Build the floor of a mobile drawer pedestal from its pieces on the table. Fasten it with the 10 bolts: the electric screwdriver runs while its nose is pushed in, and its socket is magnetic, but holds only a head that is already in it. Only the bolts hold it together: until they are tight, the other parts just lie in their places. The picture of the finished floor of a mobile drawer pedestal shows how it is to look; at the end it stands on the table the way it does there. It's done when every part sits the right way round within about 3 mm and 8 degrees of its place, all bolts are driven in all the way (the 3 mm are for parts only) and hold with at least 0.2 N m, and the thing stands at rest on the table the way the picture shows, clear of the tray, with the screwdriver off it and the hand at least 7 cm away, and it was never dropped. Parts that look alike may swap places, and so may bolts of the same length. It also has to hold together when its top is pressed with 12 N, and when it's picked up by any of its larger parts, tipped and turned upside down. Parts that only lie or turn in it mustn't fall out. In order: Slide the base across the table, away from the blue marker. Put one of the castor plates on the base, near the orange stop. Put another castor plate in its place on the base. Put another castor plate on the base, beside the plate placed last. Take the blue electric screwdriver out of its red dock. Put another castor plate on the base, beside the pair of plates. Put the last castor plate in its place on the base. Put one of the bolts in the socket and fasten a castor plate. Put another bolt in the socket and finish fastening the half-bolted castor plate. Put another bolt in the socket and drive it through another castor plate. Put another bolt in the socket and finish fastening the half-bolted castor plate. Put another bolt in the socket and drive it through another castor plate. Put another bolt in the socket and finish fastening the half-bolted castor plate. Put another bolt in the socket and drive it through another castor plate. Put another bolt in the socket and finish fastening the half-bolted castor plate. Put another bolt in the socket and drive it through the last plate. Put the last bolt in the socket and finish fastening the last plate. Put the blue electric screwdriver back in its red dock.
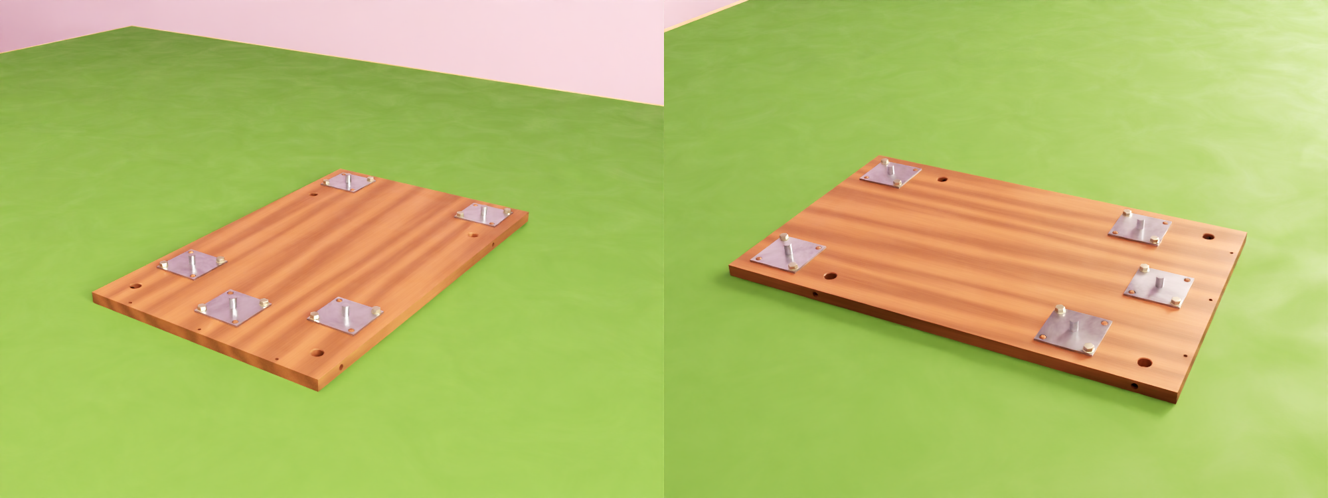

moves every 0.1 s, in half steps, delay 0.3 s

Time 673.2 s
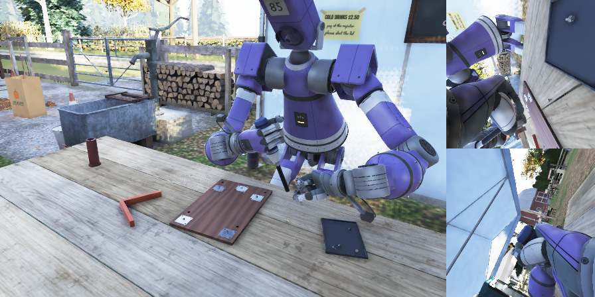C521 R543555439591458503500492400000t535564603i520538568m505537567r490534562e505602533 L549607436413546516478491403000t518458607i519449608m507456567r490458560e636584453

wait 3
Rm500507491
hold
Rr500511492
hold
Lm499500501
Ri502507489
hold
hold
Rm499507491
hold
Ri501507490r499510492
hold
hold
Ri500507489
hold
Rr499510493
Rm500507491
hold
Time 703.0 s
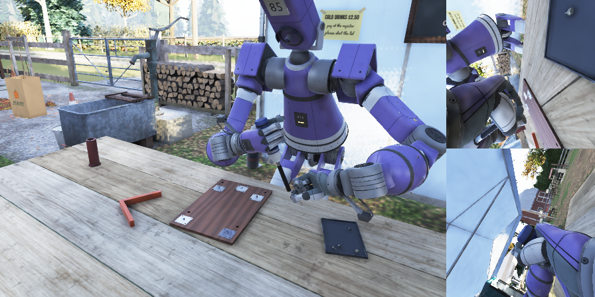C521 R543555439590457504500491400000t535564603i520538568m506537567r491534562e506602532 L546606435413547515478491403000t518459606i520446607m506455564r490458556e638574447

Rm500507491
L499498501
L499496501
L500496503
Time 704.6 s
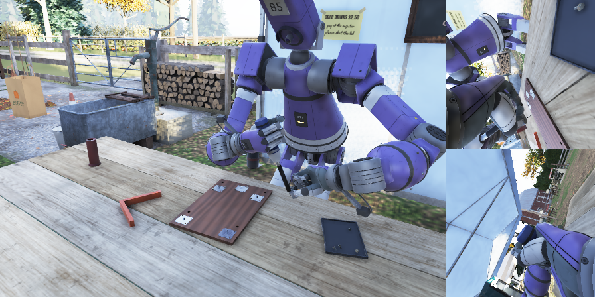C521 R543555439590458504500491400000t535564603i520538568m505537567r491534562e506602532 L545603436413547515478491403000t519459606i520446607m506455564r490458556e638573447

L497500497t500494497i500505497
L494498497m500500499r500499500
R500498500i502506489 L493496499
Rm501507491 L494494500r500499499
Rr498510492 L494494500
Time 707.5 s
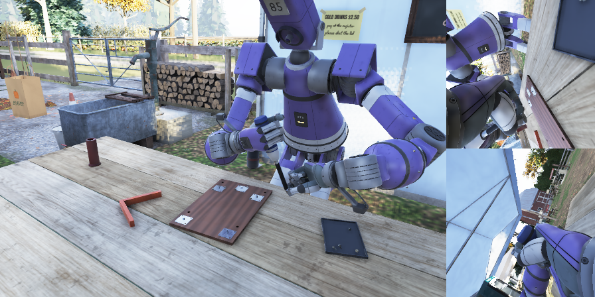C521 R543554439591460504500490401000t535564603i520538568m505537567r491534562e505601532 L543601436413547516478491403000t519458606i519447607m506455563r490456555e636573446

L510512499i500502499m500501503r500501502
L508514500500500500500t500498499r500501502
L508516500m500500502
L510514499r500500502
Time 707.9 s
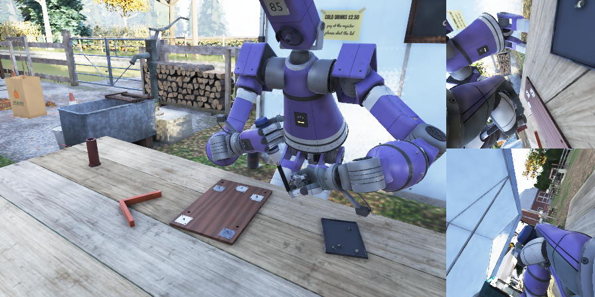C521 R543554439591458504500490400000t535564603i520538568m505537567r491534562e506602532 L544602436413546516478491403000t519459606i519447607m506455563r490457556e638573447

L511512497m500500501
Rm501507491 L514506497m500500501
L517500497m500500501
L516498499m500500501
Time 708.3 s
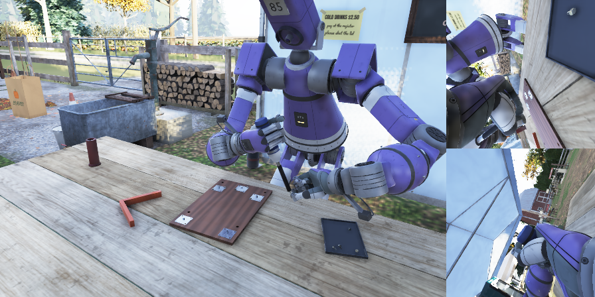C521 R543554439590457504500491400000t535564603i520538568m505537567r491534562e506602532 L546605435413546516478491403000t518458606i519447607m507456566r490458559e639574447

Rr499510492
L503500500i500501500m500500501
Rm500507491
hold
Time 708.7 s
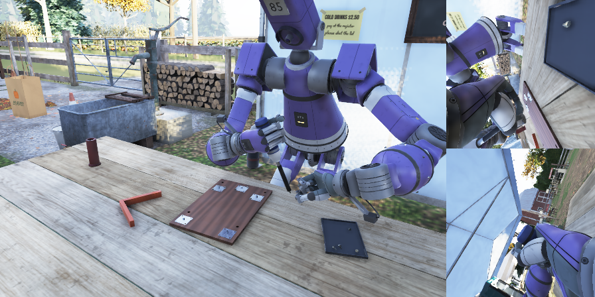C521 R543554439590457504500491400000t535564603i520538568m506537567r491534562e506602532 L549606435413546515478491403000t518458606i519448607m507456567r490458560e641573448

hold
hold
hold
Rm499507491
hold
hold
hold
hold
hold
hold
Rm500507491
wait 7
Rm501507491
hold
hold
hold
hold
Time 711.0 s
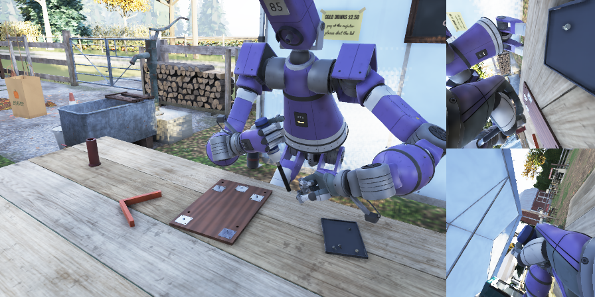C521 R543554439590457504500491400000t535564603i520538568m505537567r491534562e506602532 L550606435413546516478491403000t518458606i519448607m507456568r490458560e641573448

Rm500507491
Lr500501501
R501500504500500503500 Lt500501500i500499500m500500502r500501502
R503504511500498506500 L503500500t500502500i500498500m500501503r500501504
R507510524500494511500 L507500499t500509501i499492501m500502504r500501505
R511518540501490518500 L511500497501498499500i499492501m500501504
R514528559503486528500m499507491 L516500499500494494500t500507500
R517536574503482534500 L520498500500488489500r500500501
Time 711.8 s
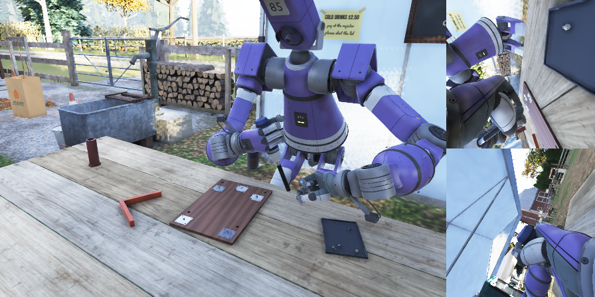C521 R543555440591459504501491400000t535564603i520538568m506537567r491534562e505602533 L550606435413546516478491403000t518459606i519447607m507457569r490459562e641573448

R519540581501482535500 L523496500499476479500m500499501
R517540579501482535500 L523496500499466467500e547458504
R510540572501486527500 L523494500500456458500
R503538562500490520500 L521492499500450452500
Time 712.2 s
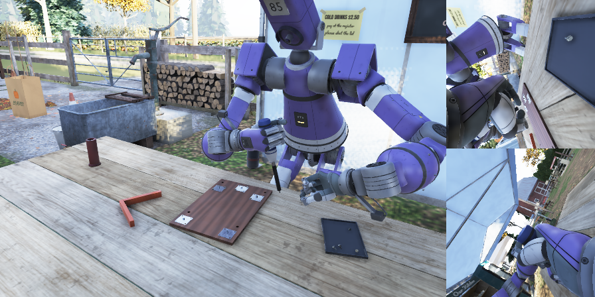C521 R546561452596475512511494401000t535564603i520538568m505537567r491534562e498602540 L553606434414550512482492402004t518467606i518439608m507458573r490460566e644572449

R497534545500494511500m500507491 L521494499501446453500
R494528528 L521496499506446455500
R494522514 L521496496513444459500
R497516508 L520498494517440463500
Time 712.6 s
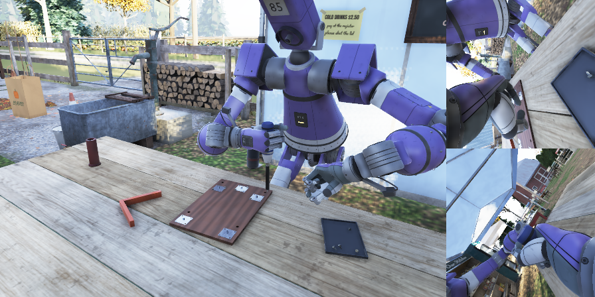C521 R549570467597493521521498402000t535564603i520538568m505537567r491534562e491601551 L558606433432572488509492401004t518467606i518439608m507457574r490460566e653563450

R499510501 L524500493520438469500
L524502493521438473500
R500502500500498503500 L525504491524436476500
L527506490524434482500
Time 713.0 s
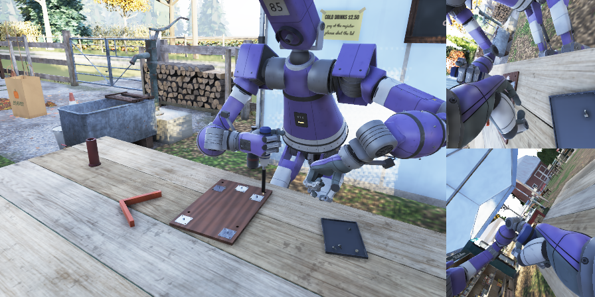C521 R548575471597495522522499402000t535564603i520538568m505537567r491534562e491602556 L563606432461588473541491409004t518467606i518439608m507457574r490460566e656557450

Rm501507491 L528508489523434489500
L530510490521430493500
L531512489520430497500
L533514490517428500500
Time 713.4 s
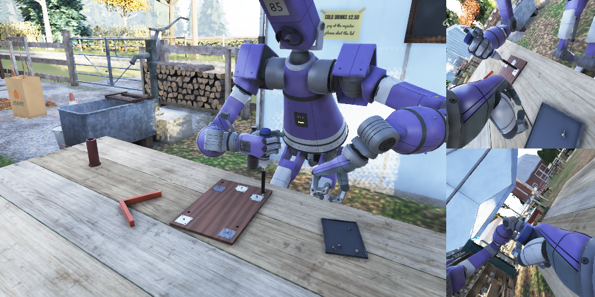C521 R548576471597495523523499403000t535564603i520538568m505537567r491534562e491602555 L570607430493597478579492439004t518467606i518439608m507457574r490460566e658555451

L533514490514428503500
Rm500507491 L533514490510430504500
L534514491507432507500
L533512493504434507500
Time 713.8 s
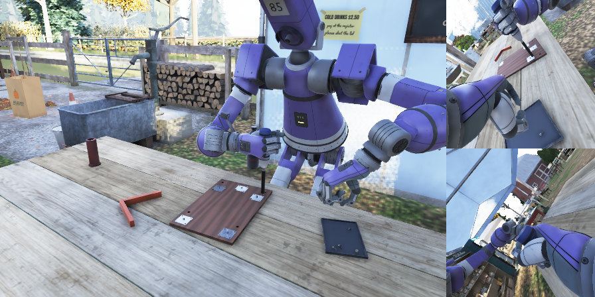C521 R548576471597495523523499403000t535564603i520538568m506537567r491534562e491602555 L576609428503599491597495478004t518467606i518439608m507457574r490460566e665550455

L525508494503446506500
L518506496501458504500
L511504497500474503500
L507504499501486501500
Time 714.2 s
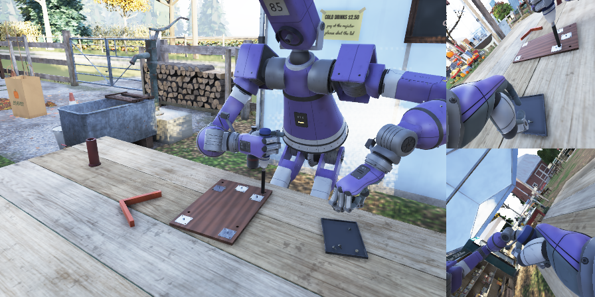C521 R548576471597495523523499403000t535564603i520538568m506537567r491534562e491602555 L584613426502600499595498533004t518467606i518439608m507457574r490460566e671542460

hold
Rm499507491
hold
hold
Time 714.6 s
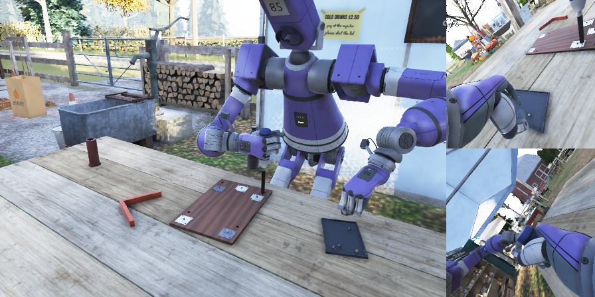C521 R548576471597495523523499403000t535564603i520538568m506537567r491534562e491602555 L587614426500600500586500552004t518467606i518439608m507457574r490460566e673539462

hold
hold
Rm500507491
Ri502507490
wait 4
Ri501507490
hold
hold
Rr499511493
R501500499i500507490m501507491
R501502499
hold
R500502500m500507491r499510492
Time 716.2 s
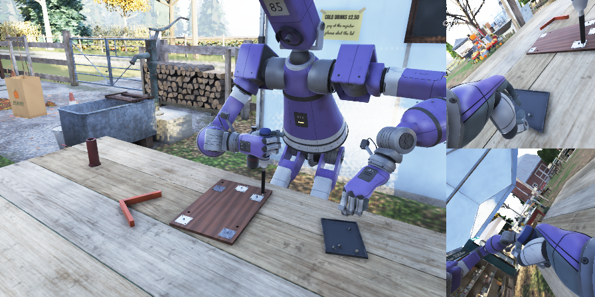C521 R548576471597495523523499403000t535564603i520538568m505537567r491534562e491602555 L587614426500600501585500552004t518467606i518439608m507457574r490460566e673539462

R500504500
R500504500
R500504500
R500504500
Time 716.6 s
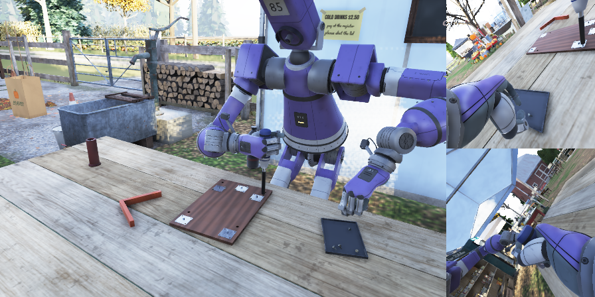C521 R548577471597495523523499403000t535564603i520538568m506537567r491534562e491602555 L587614426500600501585500552004t518467606i518439608m507457574r490460566e673539462

R500498500
R500498500
hold
hold
Ri501506489
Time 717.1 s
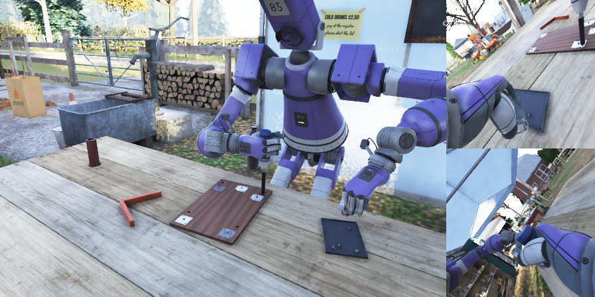C521 R548578471597496523523499403000t535564603i520538568m506537567r491534562e491602555 L587614426500600501585500552004t518467606i518439608m507457574r490460566e673539462

hold
hold
Rr499510492
hold
Rm499507491
hold
hold
Rm500507491
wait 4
Ri501507490
hold
hold
R497500500
Rr500510491
R497500500
hold
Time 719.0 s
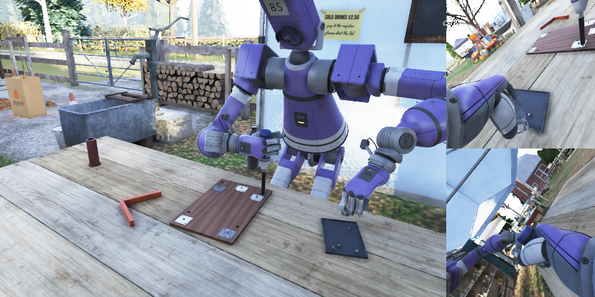C521 R548577471597495523523499403000t535564603i520538568m505537567r490534562e492603555 L587614426500600501585500552004t518467606i518439608m507457574r490460566e673539462

Rm501507491
hold
R501500501r499510492
hold
Rm500507491
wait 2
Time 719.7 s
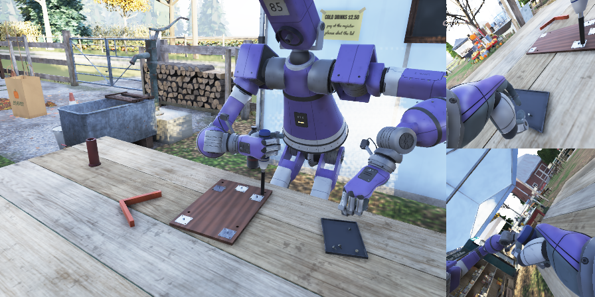C521 R547577471597495523523499403000t535564603i520538568m506537567r491533562e492602555 L587614426500600501585500552004t518467606i518439608m507457574r490460566e673539462

hold
hold
hold
Rm499507491
Re524514499
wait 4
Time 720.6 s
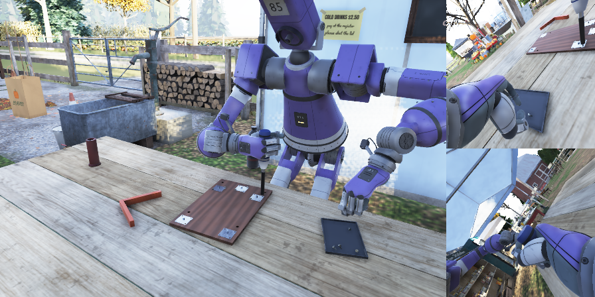C521 R547577471597496523523499403000t535564603i520538568m505537567r491534562e493603555 L587614426500600501585500552004t518467606i518439608m507457574r490460566e673539462

hold
Rm500507491
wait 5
R501498499
R503498497r499511493
hold
R503500500
R503500500m501507490
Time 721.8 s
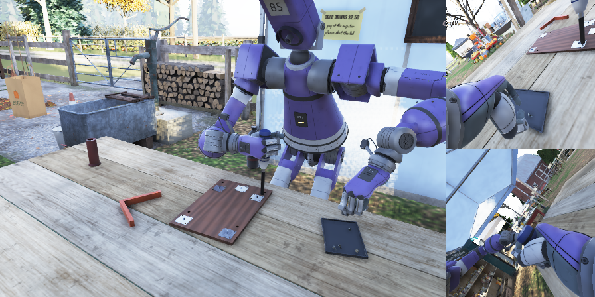C521 R548577471597496523523499403000t535564603i520538568m505537567r491534562e495604555 L587614426500600501585500552004t518467606i518439608m507457574r490460566e673539462

Rr499510492
R501500501
R499500504
R497498503
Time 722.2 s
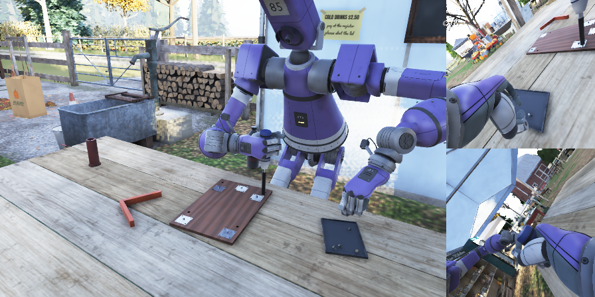C521 R548577471597495523523499403000t535564603i520538568m505537567r491534562e495604555 L587614426500600501585500552004t518467606i518439608m507457574r490460566e673539462

R497500500
R497500497m500507491
R499498496
R500498497
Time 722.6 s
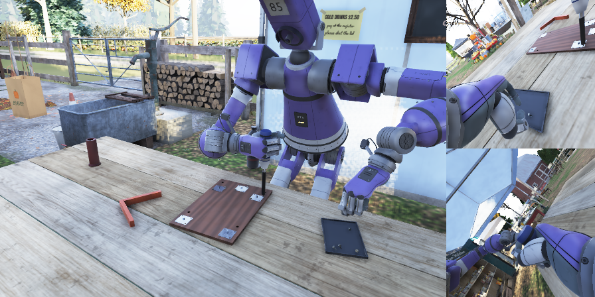C521 R548577471597496523523499403000t535564603i520538568m506537567r491534562e495604555 L587614426500600501585500552004t518467606i518439608m507457574r490460566e673539462

hold
R501500501
Rm499507491
hold
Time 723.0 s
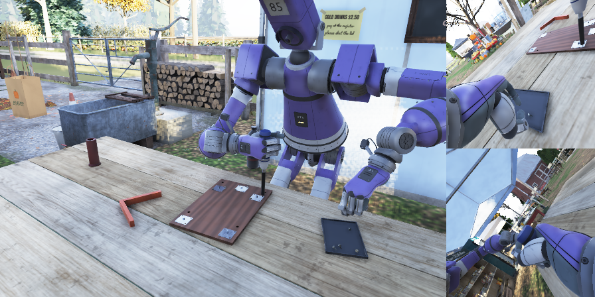C521 R548577471597495523523499403000t535564603i520538568m506537567r491534562e495604554 L587614426500600501585500552004t518467606i518439608m507457574r490460566e673539462

hold
Rr499510492
hold
hold
hold
Re523514500
Rm500507491e523514500
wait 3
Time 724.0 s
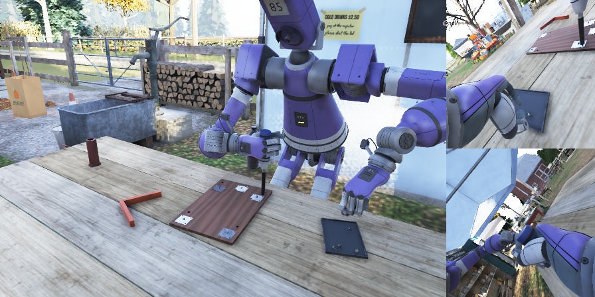C521 R548577471597496523523499403000t535564603i520538568m505537567r491534562e495605554 L587614426500600501585500552004t518467606i518439608m507457574r490460566e673539462

hold
hold
Rm501507491
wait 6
Rm500507491
Rr499510491
hold
hold
Rm499507491
hold
Rr499510492
hold
hold
hold
hold
Rm500507491
hold
hold
hold
hold
hold
Rm501507491
hold
hold
hold
hold
Rm500507491
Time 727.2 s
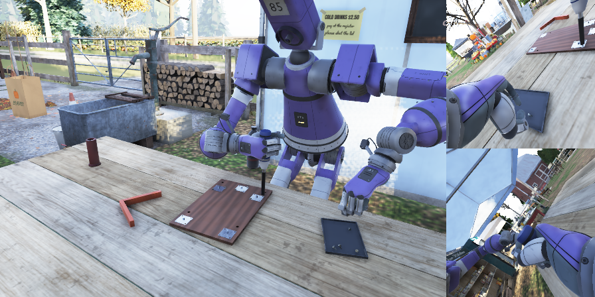C521 R548577471597496523523499403000t535564603i520538568m506537567r490533562e497605554 L587614426500600501585500552004t518467606i518439608m507457574r490460566e673539462

hold
hold
Rr500511493
Ri500507490
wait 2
Rm499507491
Rr499510492
hold
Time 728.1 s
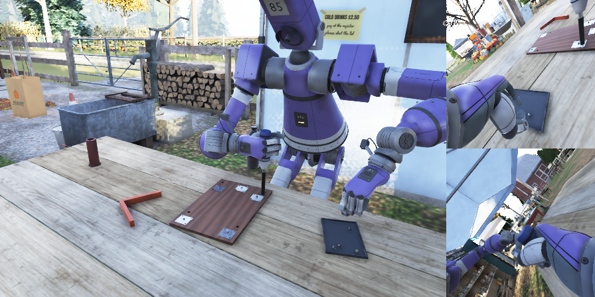C521 R548577471597496523523499403000t535564603i520538568m506537567r491534562e497605554 L587614426500600501585500552004t518467606i518439608m507457574r490460566e673539462

hold
Ri501507489
hold
hold
hold
Rm500507490
hold
hold
hold
Rm501507491
hold
Ri501507489r499510491
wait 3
Rm500507491
hold
